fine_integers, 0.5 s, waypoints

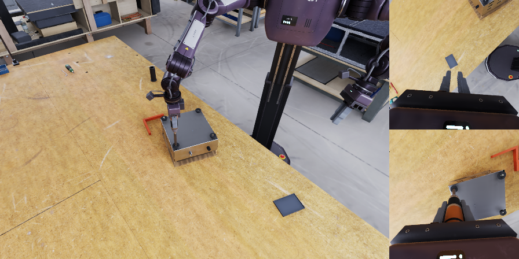R 625 -381 1046, 0 0 -100, -86 -51 0, 32. L 520 216 1173, 30 -30 -91, -95 -16 -26, 15. Base. Camera 1301 -23 1748, -66 -26 -70, -37 93 0
62495,-38148,104623,27225,-15607,2,3169,51982,21568,117270,22757,-20221,6745,1540,0,0,0

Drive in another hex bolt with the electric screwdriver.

62567,-38124,104140,27273,-15627,101,36,51994,21557,117288,22758,-20220,6732,1540,-1,0,4
